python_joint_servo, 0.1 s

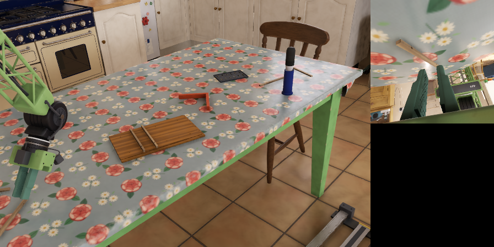R joints -7 53 100 8 72 5, 712 110 47, -71 5 -71, -6 -100 0, 18. Torso joints 609. Base. Camera 230 -563 633, 81 30 -50, 31 -95 -7
arm.servo_j([-0.119, 0.925, 1.748, 0.140, 1.248, 0.083])
arm.gripper.move(0.018)
torso.move(0.609)
base.move(0.000, 0.000, 0.000)

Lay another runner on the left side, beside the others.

arm.servo_j([-0.164, 0.910, 1.795, 0.064, 1.221, 0.032])
